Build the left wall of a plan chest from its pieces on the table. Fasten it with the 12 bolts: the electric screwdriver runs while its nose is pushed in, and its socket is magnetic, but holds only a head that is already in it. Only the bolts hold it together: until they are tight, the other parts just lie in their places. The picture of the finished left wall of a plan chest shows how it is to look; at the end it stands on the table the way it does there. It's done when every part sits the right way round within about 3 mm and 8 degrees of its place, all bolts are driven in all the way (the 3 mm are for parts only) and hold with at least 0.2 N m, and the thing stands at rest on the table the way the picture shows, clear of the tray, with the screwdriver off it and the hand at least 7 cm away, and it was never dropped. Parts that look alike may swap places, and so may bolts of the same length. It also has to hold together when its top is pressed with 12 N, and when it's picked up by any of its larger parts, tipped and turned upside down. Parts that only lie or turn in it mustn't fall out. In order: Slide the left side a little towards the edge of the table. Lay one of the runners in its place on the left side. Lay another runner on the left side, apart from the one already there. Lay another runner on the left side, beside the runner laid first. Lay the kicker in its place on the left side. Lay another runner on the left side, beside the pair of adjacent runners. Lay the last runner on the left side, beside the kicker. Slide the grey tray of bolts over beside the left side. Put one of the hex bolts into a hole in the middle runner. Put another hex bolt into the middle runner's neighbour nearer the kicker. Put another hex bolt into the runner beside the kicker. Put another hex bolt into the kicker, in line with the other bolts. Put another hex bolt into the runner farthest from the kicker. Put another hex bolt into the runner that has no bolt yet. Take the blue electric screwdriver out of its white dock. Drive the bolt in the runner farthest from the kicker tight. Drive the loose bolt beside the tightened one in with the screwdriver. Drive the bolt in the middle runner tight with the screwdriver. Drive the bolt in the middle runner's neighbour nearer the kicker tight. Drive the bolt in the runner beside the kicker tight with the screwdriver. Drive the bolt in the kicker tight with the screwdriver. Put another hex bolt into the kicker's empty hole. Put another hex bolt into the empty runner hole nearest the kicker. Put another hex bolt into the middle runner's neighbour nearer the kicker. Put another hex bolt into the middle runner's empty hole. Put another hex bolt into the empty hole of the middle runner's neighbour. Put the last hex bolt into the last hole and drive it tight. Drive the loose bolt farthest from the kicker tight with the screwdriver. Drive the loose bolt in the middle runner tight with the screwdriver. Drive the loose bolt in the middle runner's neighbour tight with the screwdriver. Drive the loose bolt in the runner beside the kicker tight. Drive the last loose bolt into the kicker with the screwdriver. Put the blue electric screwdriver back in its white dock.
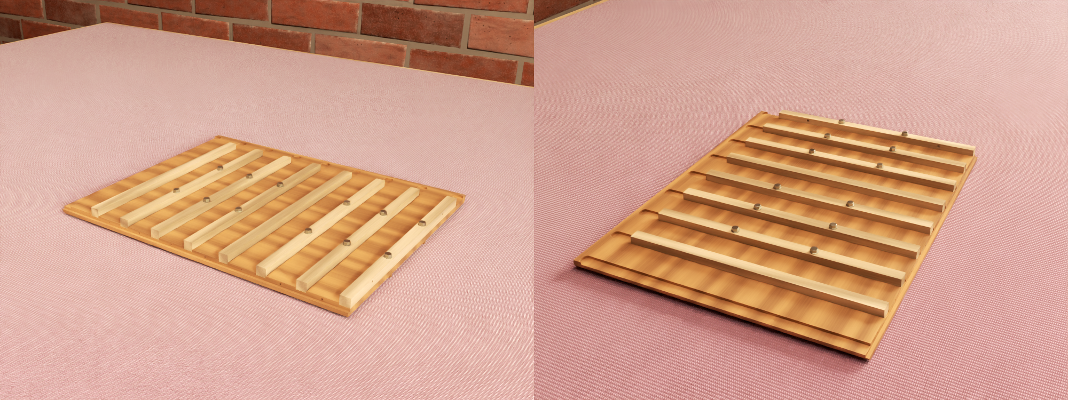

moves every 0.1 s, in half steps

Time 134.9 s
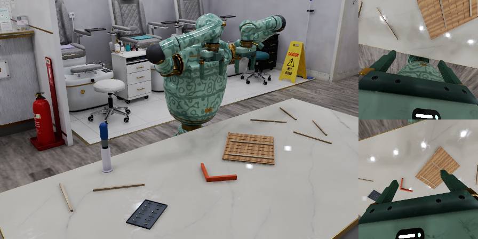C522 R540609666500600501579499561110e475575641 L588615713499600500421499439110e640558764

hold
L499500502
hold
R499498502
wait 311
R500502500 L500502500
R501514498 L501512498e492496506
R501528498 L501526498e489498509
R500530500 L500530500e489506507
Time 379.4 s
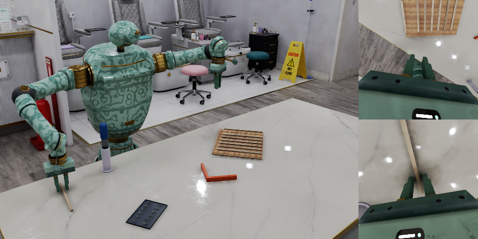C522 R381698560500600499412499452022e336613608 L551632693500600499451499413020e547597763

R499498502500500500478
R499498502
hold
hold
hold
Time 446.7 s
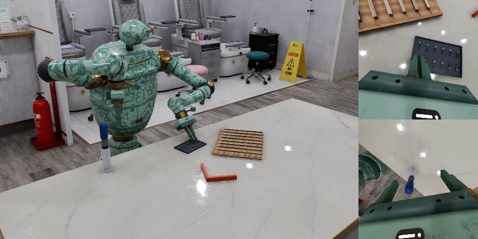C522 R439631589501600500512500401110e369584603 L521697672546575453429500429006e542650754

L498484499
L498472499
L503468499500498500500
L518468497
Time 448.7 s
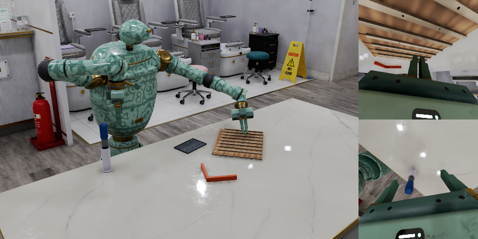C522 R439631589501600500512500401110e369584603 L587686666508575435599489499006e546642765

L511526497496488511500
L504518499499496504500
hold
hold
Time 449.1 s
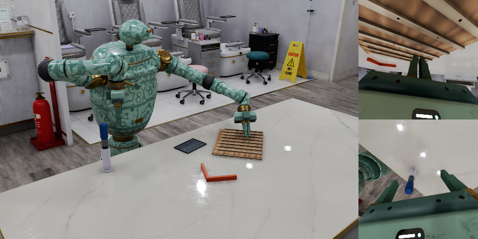C522 R439631589501600500512500401110e369584603 L589690666507575434600495504006e545643763

hold
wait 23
L501504498
L501510490
L502512488
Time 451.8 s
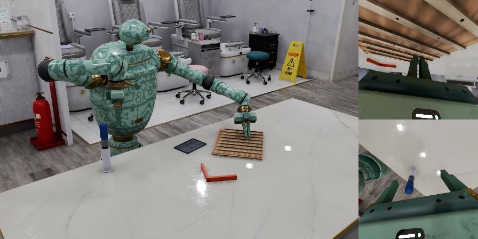C522 R439631589501600500512500401110e369584603 L589691665506575434600495504006e545644762

L502512492
L501508496
L502504501
hold
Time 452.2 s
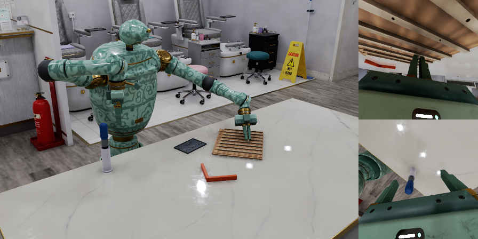C522 R439631589501600500512500401110e369584603 L590693664507575434600494504006e545645760

L499502502
hold
hold
L500502500
L502504501
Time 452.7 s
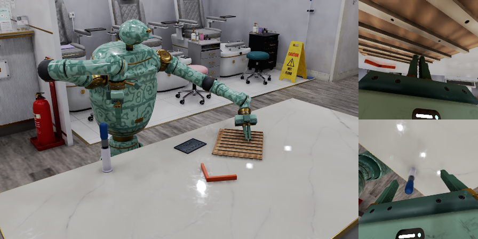C522 R439631589501600500512500401110e369584603 L590693664507575434600494504006e545645760

hold
L501506503
hold
L499508502
hold
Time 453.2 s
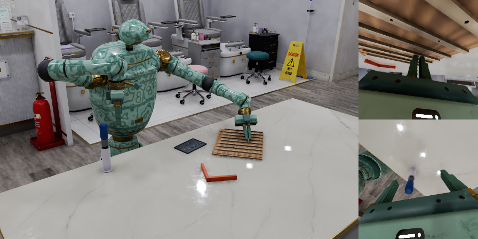C522 R439631589501600500512500401110e369584603 L590693664507574433600494504006e545645760

hold
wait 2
L499504502
L499500502
L499498502
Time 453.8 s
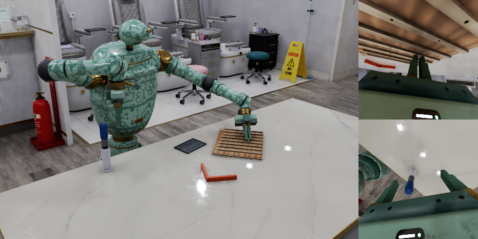C522 R439631589500600500512500401110e369584603 L590693664507575434600495504006e545645760

hold
hold
L501498503
hold
L500498500
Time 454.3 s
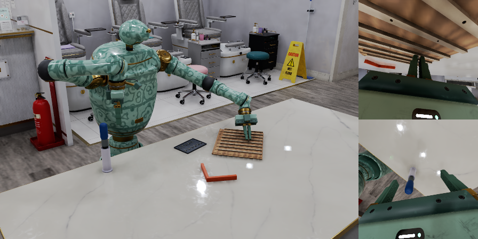C522 R439631589501600500512500401110e369584603 L590693664507575434600495504006e545645760

hold
L500500500
L500502500
L500502500
L500504500
L500506500
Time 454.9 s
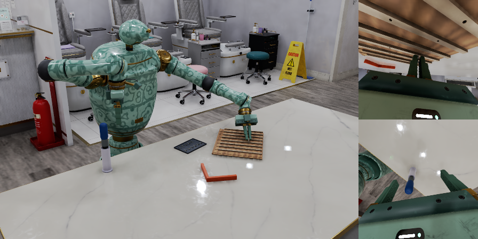C522 R439631589501600500512500401110e369584603 L590693664507575434600494504006e545645759

hold
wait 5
L500502500
L499496502
L498490508
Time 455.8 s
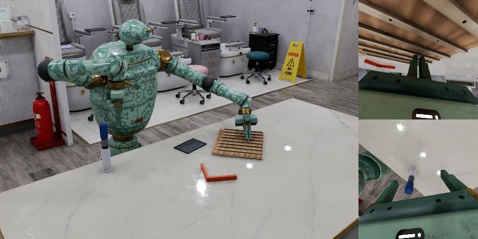C522 R439631589500600500512500401110e369584603 L590693664507575434600495504006e545645760

L498482514
L499484516
L500488515
L499492510e505490512
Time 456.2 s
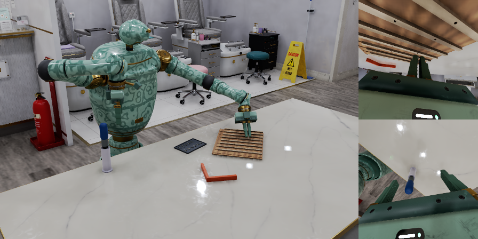C522 R439631589501600500512500401110e369584603 L590690667507575434600494504006e545644763

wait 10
L500498500
hold
hold
hold
hold
hold
hold
hold
hold
hold
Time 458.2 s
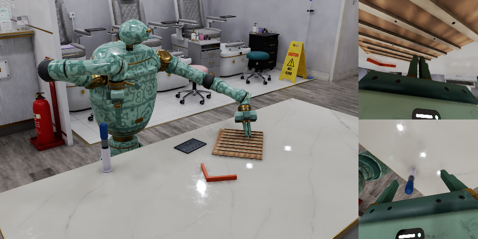C522 R439631589501600500512500401110e369584603 L590689667507575434600494504006e546642764

L498504493
L498512485
L499514483
L500512487
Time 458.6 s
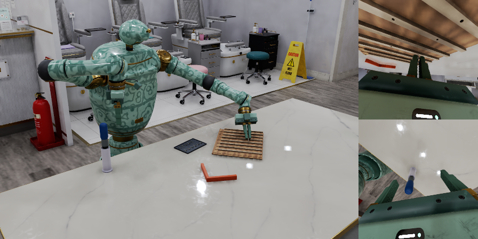C522 R439631589500600500512500401110e369584603 L590692665506575434600495504006e545644761

L499508496
hold
L499502502
hold
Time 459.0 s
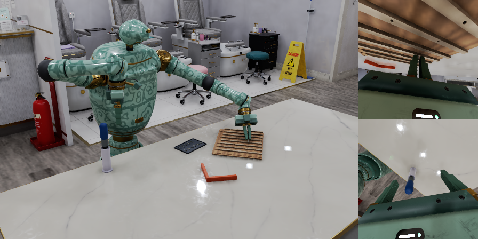C522 R439631589501600500512500401110e369584603 L590693664507575434600494504006e545644760

L500500500501500503500
hold
L500500500500500500500
hold
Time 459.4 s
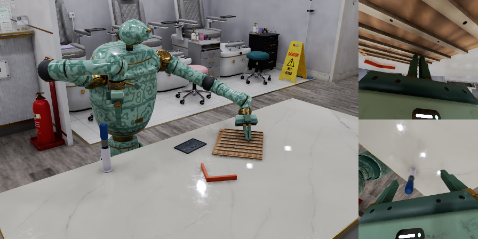C522 R439631589501600500512500401110e369584603 L590693664506575434600495504006e545644759

L500502500
L500504500
hold
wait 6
L500500500
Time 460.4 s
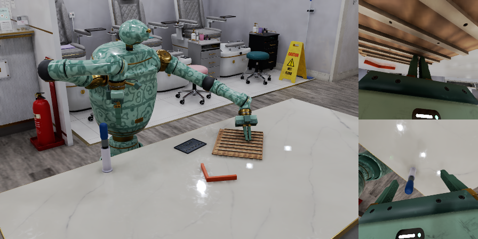C522 R439631589501600500512500401110e369584603 L590694664506575434600495504006e545644759

L500502500
hold
L500500500500500500514
L500500500500500500507
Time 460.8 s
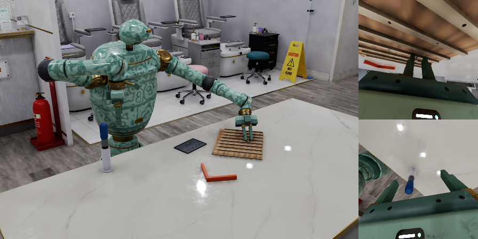C522 R439631589501600500512500401110e369584603 L590694664506575434600495504020e545644759

L498502499
hold
hold
L500498500
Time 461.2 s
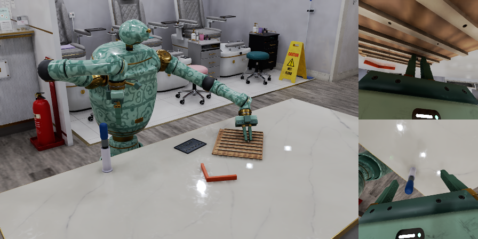C522 R439631589501600500512500401110e369584603 L590694664506575434600495504013e545644759

L500494500
L501482498
L501468498
L487470500501506490500
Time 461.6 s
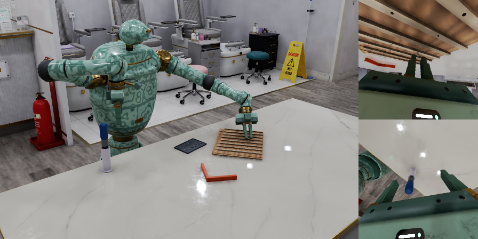C522 R439631589500600500512500401110e369584603 L590690664506575434600494503013e546643759

L468482507505518477500
L443494509511532459500
L422496507516546442500
L406498506520556435500
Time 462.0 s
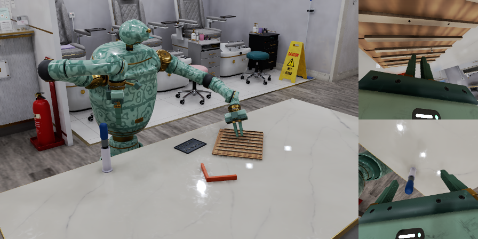C522 R439631589500600500512500401110e369584603 L577689665516577439589461474013e546642767

L400498506525560434500
L399498508529560434500
L401498507531560434500
L402498505534562437500
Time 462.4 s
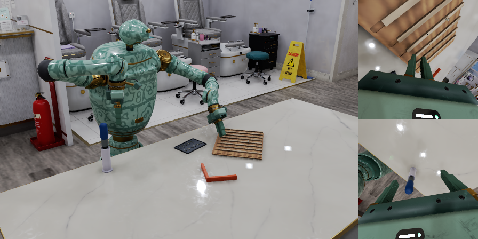C522 R439631589500600500512500401110e369584603 L555688667529579445540438432013e545643770

L402498505536560438500
L406496506540560439500e504502449
L408494505544560440500
L410492505545560443500
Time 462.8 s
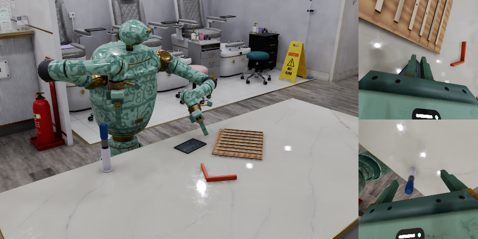C522 R439631589500600500512500401110e369584603 L534687668542578453478458412013e545644760

L407490509547558445500
L416502507544550453500e480508416
L434516502537538463500
L460526500524522478500
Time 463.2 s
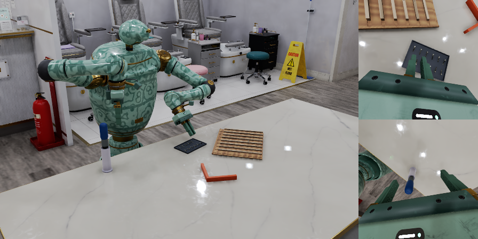C522 R439631589500600500512500401110e369584603 L518689669551576459441496419013e542646744

L484528499511510491500
L496520501
hold
L500500500
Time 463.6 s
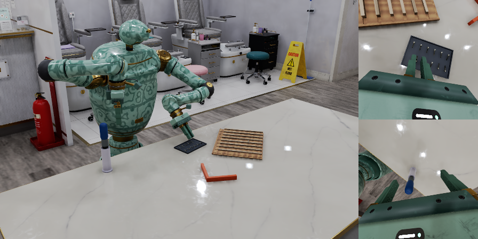C522 R439631589501600500512500401110e369584603 L517692669552576460439499421013e540648742

hold
hold
hold
hold
